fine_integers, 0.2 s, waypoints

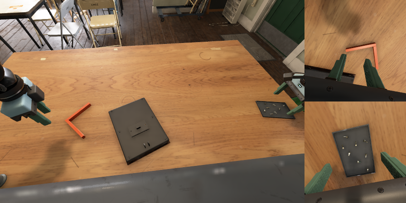R 465 -653 69, -2 1 -100, 99 -17 -2, 109. L 428 321 183, 0 0 -100, 93 36 0, 40. Base. Head -6 54. Camera 180 -8 556, 58 -6 -81, -10 -99 0
46450,-65318,6895,-23910,-20150,118,10875,42810,32104,18255,-17815,-25866,28,3958,0,0,0,-1048,9442

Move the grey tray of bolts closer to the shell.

46457,-65599,5276,-24141,-20021,64,10875,42795,32104,18238,-17810,-25892,-29,3958,-40,-26,-1,-991,9442
